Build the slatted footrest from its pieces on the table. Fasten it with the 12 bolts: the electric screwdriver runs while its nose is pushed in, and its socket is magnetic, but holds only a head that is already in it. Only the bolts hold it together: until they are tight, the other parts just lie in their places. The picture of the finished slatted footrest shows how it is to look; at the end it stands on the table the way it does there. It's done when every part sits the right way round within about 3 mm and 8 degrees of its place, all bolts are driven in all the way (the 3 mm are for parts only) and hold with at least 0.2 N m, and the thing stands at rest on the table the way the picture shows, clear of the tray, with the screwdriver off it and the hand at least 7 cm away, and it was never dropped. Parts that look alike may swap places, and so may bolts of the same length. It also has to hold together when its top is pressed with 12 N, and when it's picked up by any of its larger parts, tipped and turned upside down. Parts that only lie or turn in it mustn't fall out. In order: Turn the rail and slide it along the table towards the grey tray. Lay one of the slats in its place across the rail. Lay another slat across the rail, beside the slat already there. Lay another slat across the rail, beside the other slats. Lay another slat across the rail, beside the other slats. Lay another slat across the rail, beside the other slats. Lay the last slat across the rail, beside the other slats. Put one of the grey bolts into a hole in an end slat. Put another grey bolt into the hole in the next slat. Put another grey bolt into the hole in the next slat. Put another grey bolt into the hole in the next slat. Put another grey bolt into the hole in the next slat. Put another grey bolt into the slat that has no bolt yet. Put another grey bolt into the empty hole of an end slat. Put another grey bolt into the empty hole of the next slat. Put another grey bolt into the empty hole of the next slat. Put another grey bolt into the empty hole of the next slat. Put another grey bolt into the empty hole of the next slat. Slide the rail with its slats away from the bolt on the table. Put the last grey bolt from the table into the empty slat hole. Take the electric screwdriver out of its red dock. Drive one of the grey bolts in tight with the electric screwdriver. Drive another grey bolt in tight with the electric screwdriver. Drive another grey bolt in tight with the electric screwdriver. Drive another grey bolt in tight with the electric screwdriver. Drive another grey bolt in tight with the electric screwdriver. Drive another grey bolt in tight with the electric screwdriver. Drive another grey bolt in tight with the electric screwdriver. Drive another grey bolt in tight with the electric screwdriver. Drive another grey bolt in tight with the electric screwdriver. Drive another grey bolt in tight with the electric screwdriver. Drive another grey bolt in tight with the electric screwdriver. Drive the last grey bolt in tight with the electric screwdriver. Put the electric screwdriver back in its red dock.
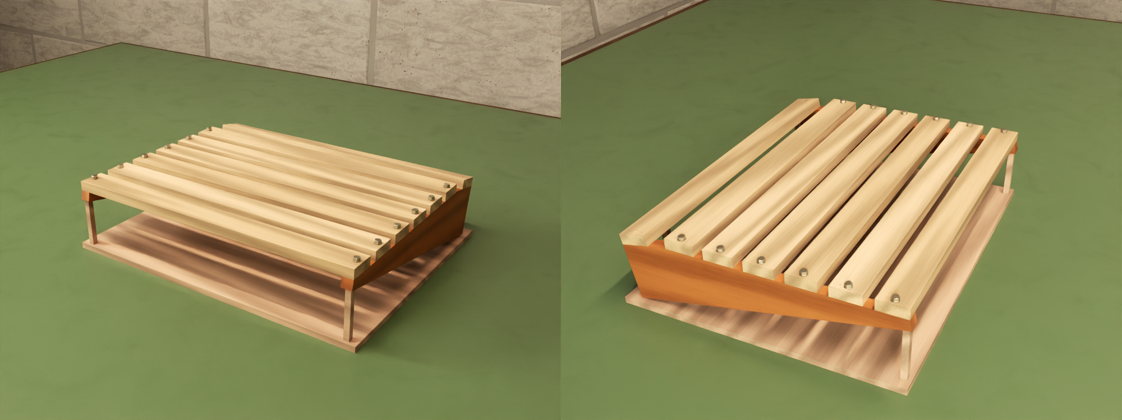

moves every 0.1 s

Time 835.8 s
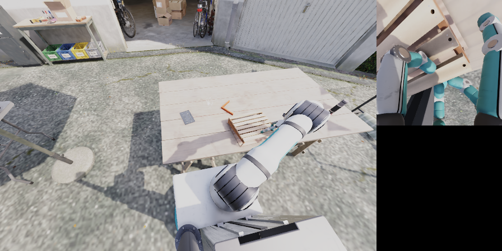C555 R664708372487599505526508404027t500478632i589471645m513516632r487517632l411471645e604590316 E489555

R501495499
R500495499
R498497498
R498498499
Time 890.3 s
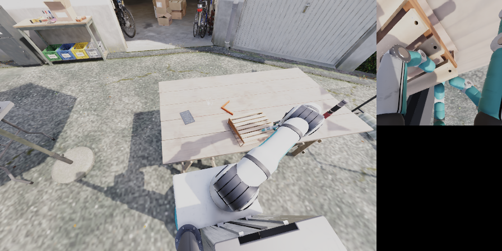C555 R670708373488599502525505403029t500477633i612463630m513518633r487518633l388463629e606597317 E489555

Rt500499500r505493500
Rt500500497i499500501m500500498r500500498l501501501
Rt500503495i496501504m501499496r500499496l504502504
Rt500506495i494502505r499499496l506502505
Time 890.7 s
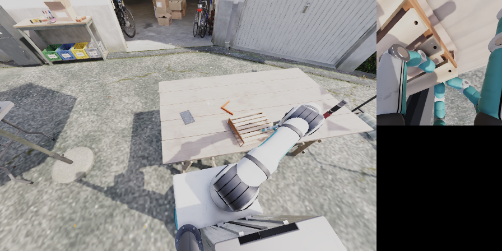C555 R670708373488599502525505403027t500477632i611464631m512516631r489517631l390464631e606597317 E489555

Rt500505497i494502506r500499498l506502505
Rt500506498i494502505m499498500r501497499l506502505
Ri494502505l506502505
Ri494502505l506502504
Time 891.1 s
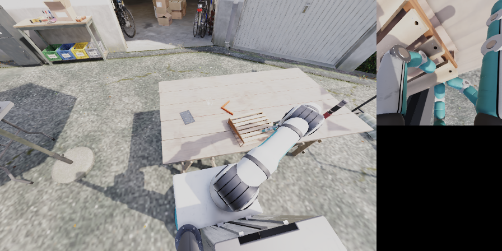C555 R670708373488599502525505403026t500478632i603466638m511516632r488517632l397467637e606597317 E489555

R499498498r501496498l506502504
R499497498m500498499l507502504
R499496498l507502504
R499496498t500506497i499500500m498497498r502496498l507502504
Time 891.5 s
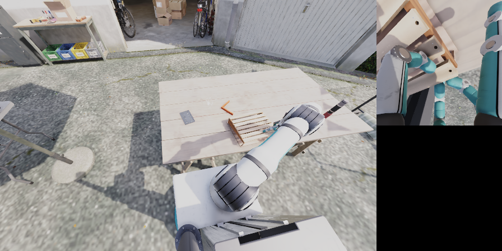C555 R670708373488599502525505403025t500478633i600467640m511516632r489517632l404469641e606596317 E489555

Rl507502504
R500496499i498501501
R500496500t500506496i495502503m497496498r503495498
Ri494502503r503495497
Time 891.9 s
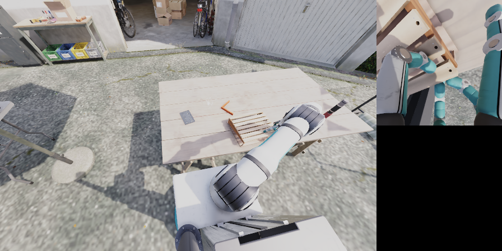C555 R670707373488599502525505403025t500479633i597469642m511516633r489517633l410471645e606596317 E489555

R499499500m497496497
R499501499499500499500t500507496i496501502r503494497
R499502499498500499500t500504498i499500500m498498498r501497498
Rt500501500i502499499m500499500r500499500l501500500
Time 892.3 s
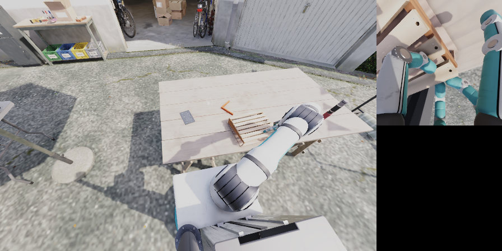C555 R670708373489599500525503403024t500479633i592470644m511516633r489517633l409471645e606597318 E489555

Rt500499500m501500500r499500500l501500500
Rt500498500m501501500r499501500l501500500
R498501499l501500501
Rt500498500m502501500r499502500
Rt500496500m503503500r498503500
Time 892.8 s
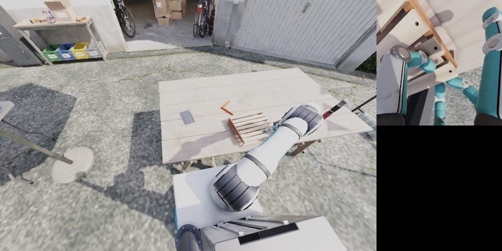C555 R670708373489599500525503403028t500477633i595469642m512517633r488518633l409470644e606597318 E489555

Rm503503500
Rl502501501
Rt500498501
R499500499t500498501
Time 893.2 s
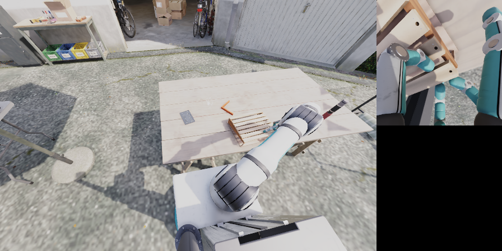C555 R670708373488599500525503403034t500474633i595469642m514520633r487521633l409470644e606597318 E489555

R499498499l503501501
R499497500
R498498502
R497499503t500501500
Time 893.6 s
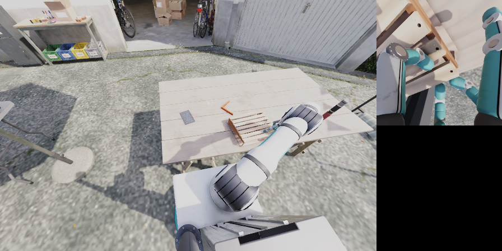C555 R670707374489599500525503403036t500473633i595469642m515520633r487521633l411471645e606597318 E489555

Rm499499500
R499499499
R501499494
R502499492m499498499
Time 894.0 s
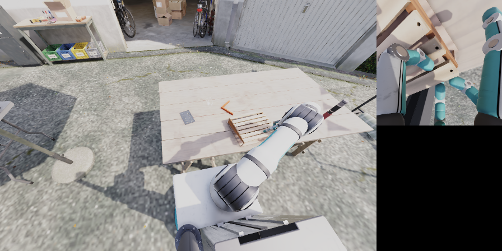C555 R670707373489599500525503403035t500474633i595469642m514520633r487521633l411471645e606596318 E489555

Rl500500501
Rt500499500i506498496m502502500r498501500l495498498
R499497501t500499499i512497492l489496494
R498494502t500498499i512496492m503503500r498502500l481494487
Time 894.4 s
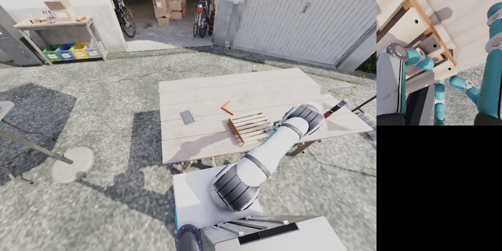C555 R670707373489599500525503403037t500473633i602467638m515521633r485522633l404468642e606596317 E489555

R498491501t500496499i510497492m503504500r497503500
R496487499500498500500i508498494r497503500l488497491
R492480499501493499500i506498495m502503500l493498494
R485474498501486497500
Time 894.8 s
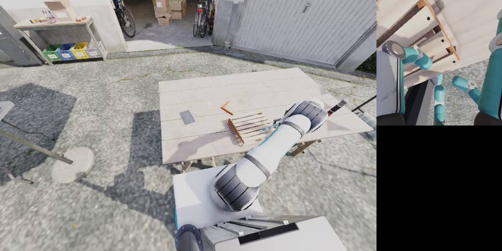C555 R668701373490600500532503405045t500469632i612464630m518525633r482525633l389464631e604591317 E489555

R476470497501478496500
R470469497501472495500
R468471496501470495500
R471476496501473496500
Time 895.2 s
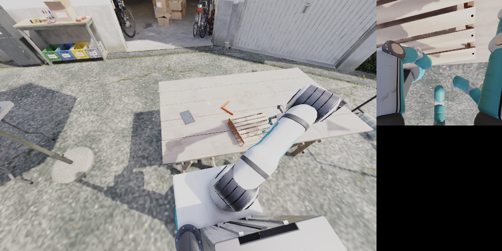C555 R656689372498600499567501425046t500469632i613463629m518525633r482525633l388464630e595572315 E489555

R478482497501480497500
R486489498500488498500
R493495499
hold
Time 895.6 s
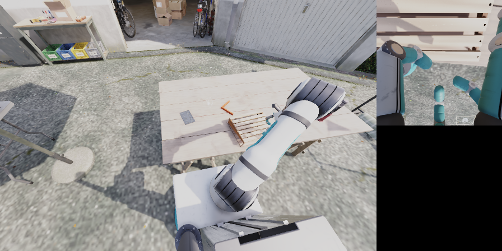C555 R651685372500600499577499436046t500469632i613463629m518525633r482525633l388464630e590565314 E489555

R500499499500500501500
hold
hold
R499498499
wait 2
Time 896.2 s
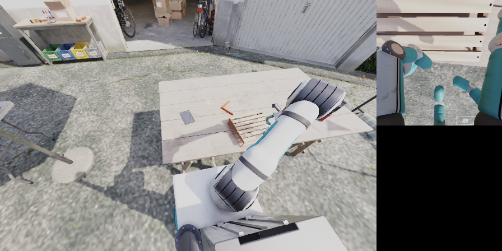C555 R651685372499600499577500436046t500469632i613463629m518525633r482525633l388464630e590565314 E489555

hold
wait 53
R501501499500503500500t500501500m499498500r501498500
R507507499500509501500t500500501m499499499r501498499
R515516499500518503500t500502499i498501502m498497498r502497498l503501503
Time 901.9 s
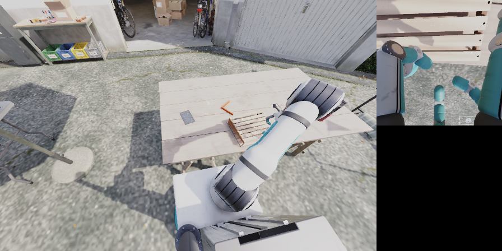C555 R653686372499600499573500432044t500469633i613463629m518524633r483524633l388464630e591567314 E489555

R524528499499530505500t500504497i494502505m497496497r503496497l506502505
R529534499499535506500t500503498i493503506m498497499r502498499l506502505
R526533498499532505500t500503498i494502505m498498499r502498499l506502505
R517527498499523504500t500503500i494502505m498497500r502497500l506502505
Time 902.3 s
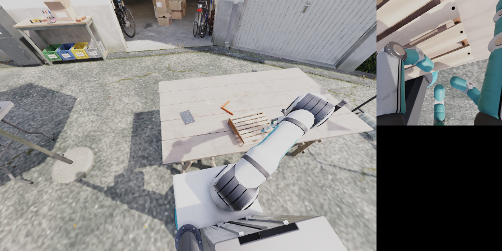C555 R663700372491600500536503407037t500473630i606466635m515521630r485521631l394466635e601584316 E489555

R508520498499512502500i494502505l506502504
R503514499500505500500t500503500i494502504l506502504
R500508499t500503499i496501503m498498499r502498499l506502504
R499504499t500498502i508497493m502502502r498502502l488496491
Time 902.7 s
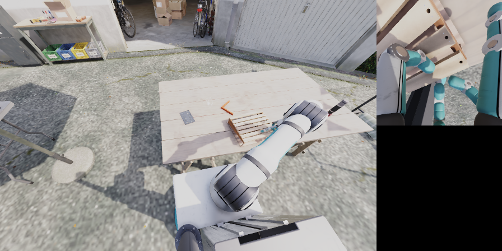C555 R666706371489599500524503403030t500477630i600468640m513518630r487518630l401468640e604591317 E489555

Rt500497503r498503502l488496491
Rt500496504l489496491
R499501499t500496505i506498495l495498495
Rt500495505i506498495
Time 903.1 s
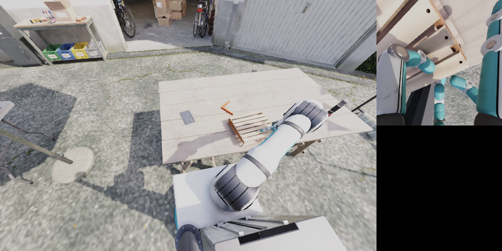C555 R666706372489599501524503403034t500477630i605466636m515520632r485521632l389464631e604591317 E489555

hold
Rt500494505i504499496
R499502499t500494505i504499497
hold
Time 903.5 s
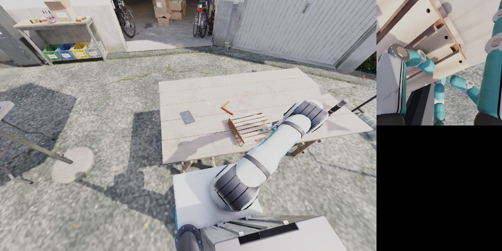C555 R666706372489599501524504403034t500476631i610464632m515521632r485521632l387463629e604591317 E489555

Rt500493506
hold
Rt500492506
Rt500492506
hold
Rt500492506
hold
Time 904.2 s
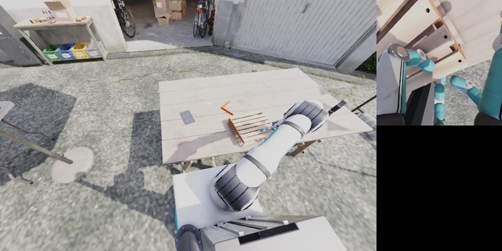C555 R666706372489599501524504403035t500475632i613464629m515521632r485521632l387463629e605591317 E489555

Rt500491506
hold
hold
Rt500502498
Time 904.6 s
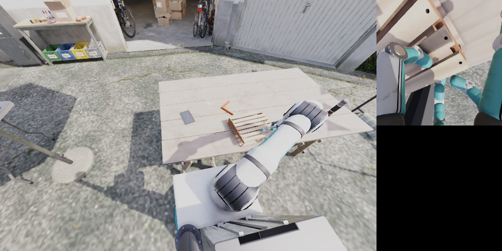C555 R666707372489599501524503403039t500469636i613464629m515521632r485521632l387463629e604591317 E489555

Rt500503498
Rt500504497
Rt500503498
Rt500502499
hold
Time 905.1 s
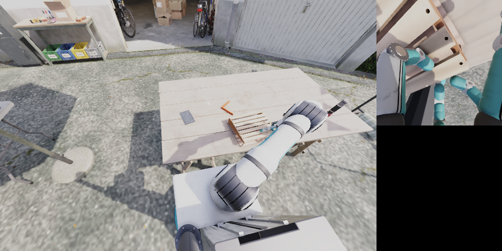C555 R666707371489599500524503403036t500473633i613464629m515521632r485521632l387463629e604591317 E489555

hold
hold
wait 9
Rt500499499m501502500r499501500
R499495499t500497500m502503501r498502501
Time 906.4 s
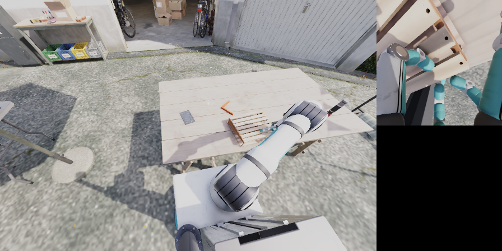C555 R666707371489599500524503403036t500474633i613464629m515521632r485521632l387463629e604591317 E489555

R498491500r498502500
R498492500
Rm500501500
R499500499
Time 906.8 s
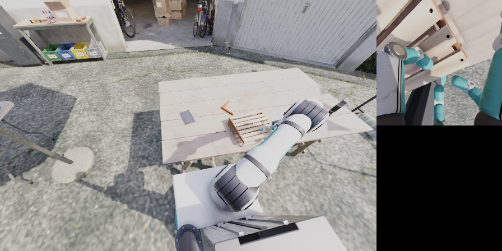C555 R665705372489599500524503403042t500471633i613464629m517523633r483523632l387463629e604590317 E489555

R499502499
R499504499
R500503500
R500502499
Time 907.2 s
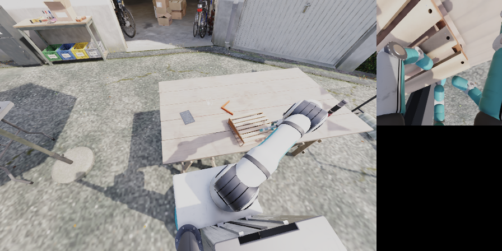C555 R665706372489599500524503403042t500471633i613464629m517524633r483523632l387463629e604591317 E489555

hold
R499500499
hold
R499499499
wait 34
R499499500
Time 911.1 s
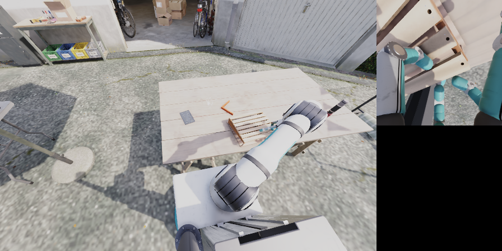C555 R665707372489599500524503403042t500471633i613464629m517524633r483523632l387463629e604591317 E489555

R499499502
R498499503
R498499503
hold
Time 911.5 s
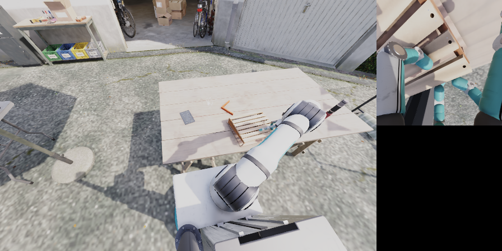C555 R665707373489599500524503403042t500471633i613464629m517524633r483523632l387463629e604592318 E489555

R499498500
R499498500
R499498501
hold
R499499501
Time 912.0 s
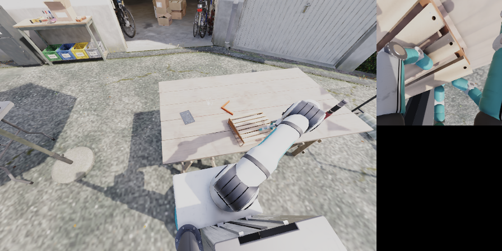C555 R665707374489599500524503403043t500471633i613464629m517524633r483524633l387463629e604592318 E489555

hold
R499498501m500499499
Rm500498499
Rr501498500
R499499500
Rr501497500
Rm500497499r501497499
hold
Rm500496499r501496499
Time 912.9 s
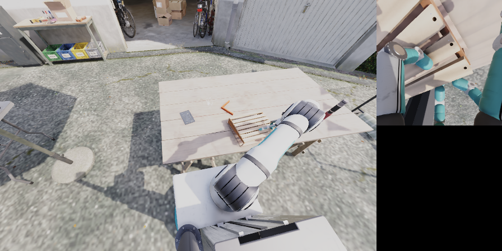C555 R665707374489599500524503403043t500471633i613464629m517524633r483524633l387463629e604592319 E489555

hold
hold
Rr500496498
Rm500497498
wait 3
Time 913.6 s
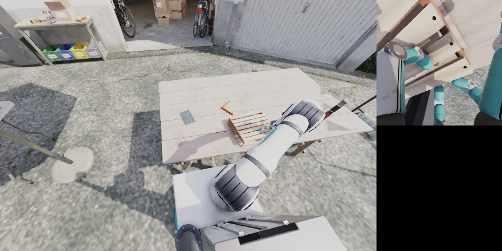C555 R665707374489599500525503403042t500471633i613464629m518523632r483523632l387463629e604592319 E489555

Rm499499499
hold
hold
hold
Rm499500500
hold
hold
Rm499500500
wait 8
Rm499500499
hold
hold
hold
hold
hold
Rm499501500
hold
R500498498
R500499494
R501497492m501500500r501498499
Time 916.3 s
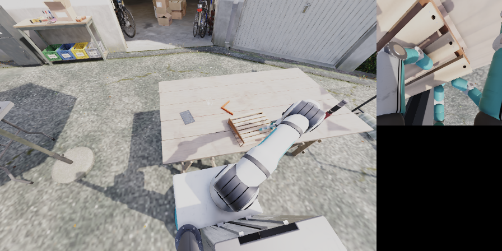C555 R665707373489599500525503403041t500471633i613464629m516524632r483522632l387463629e604592318 E489555

R501495494r501500500
R500491496m501499500r500502501
R499489496
R499489496502500500500
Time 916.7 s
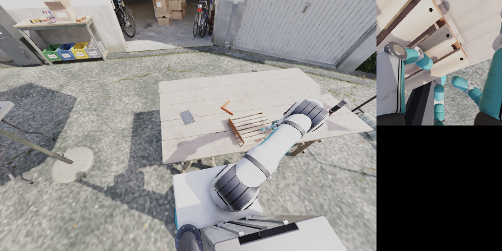C555 R665704372489599500525503403042t500471633i613464629m517524633r483522632l387463629e604589317 E489555

R499493496507500500500
R497498497513500501500
R496499497518501501500
R495500496521501502500
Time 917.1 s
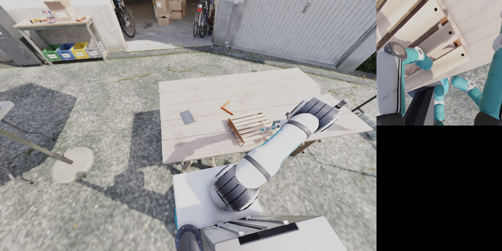C555 R664703371488598517524520405042t500471633i613464629m517523632r483523633l387463629e604582312 E489555

R496499496523501502500
R497501497521501501500
R497505497516501501500
R497509498510501501500
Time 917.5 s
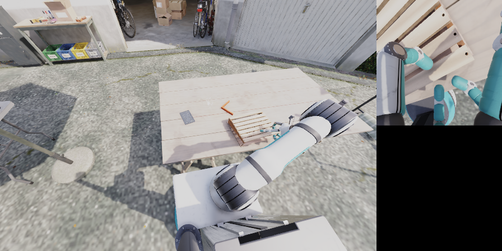C555 R663704371487589544522546414042t500471633i613464629m517523632r483523633l387463629e606579306 E489555

R499512499505501500500
R499511501
R498509503
R497506506499500500500
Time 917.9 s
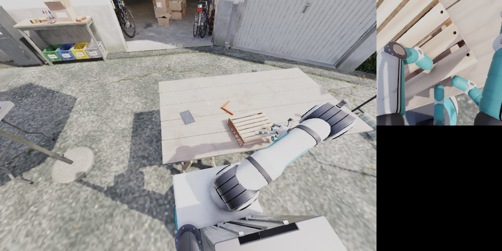C555 R662709372487587548522550416042t500471633i613464629m517523632r483523633l387463629e608582306 E489555

R496502509498500499500
R496500510498500499500
R497499510498500499500
R497499508498500499500
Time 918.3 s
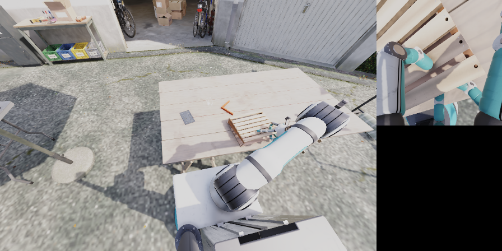C555 R661710376488588546522547415042t500471633i613464629m517523632r483523633l387463629e607583308 E489555

R497499506498500500500
R498499503499500500500
hold
hold
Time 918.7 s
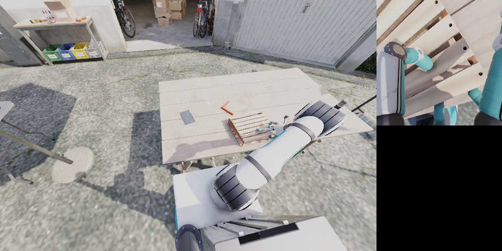C555 R661710378488589544522545414042t500471633i613464629m517523632r483523633l387463629e606584310 E489555

hold
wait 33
R499499500496500499500
R499499501492500498500
R498499502490500497500
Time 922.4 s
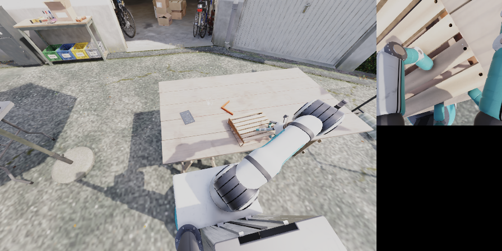C555 R661710378489591540523542412042t500471633i613464629m517523632r483523633l387463629e605584311 E489555

R498500501490500497500
R498500501491500497500
R499500500492500498500
R499500499493500498500
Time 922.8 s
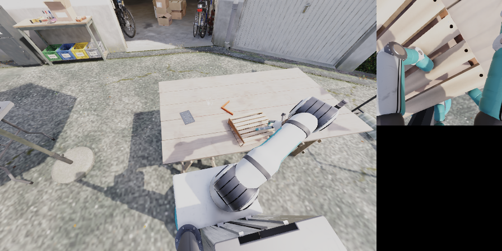C555 R661710378493596527524528407042t500472631i613464629m517524633r483525634l387463629e603584314 E489555

R499500499494500498500t500498503
Rt500498504r500498498
R500499499497500500500
Rt500497506r501496497
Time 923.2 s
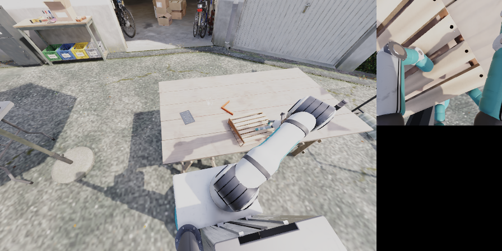C555 R661710378494597523525524406044t500472630i613464629m517525634r482526634l387463629e603584315 E489555

Rm500498498
Rt500496507r501495496
R500500498m500497498
Rt500495507r501494495
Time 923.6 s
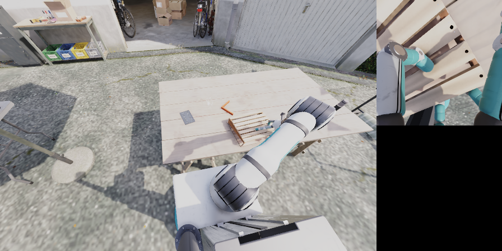C555 R661710379494597524525525406043t500472631i613464629m517525633r483525633l387463629e603584315 E489555

Rm499497498
Rt500496506r501496497
hold
Rt500495506m499497498
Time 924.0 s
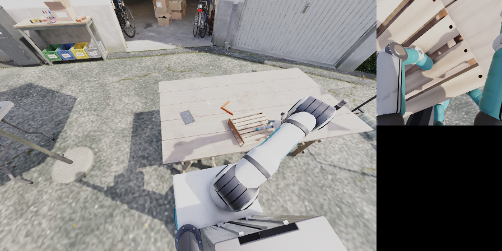C555 R661709378494597523525524406040t500471633i613464629m517523632r483522631l387463629e603584315 E489555

Rm500500501r501500500
Rm500501501r500501501
Rr500501502
Rr500501502
Rt500497503
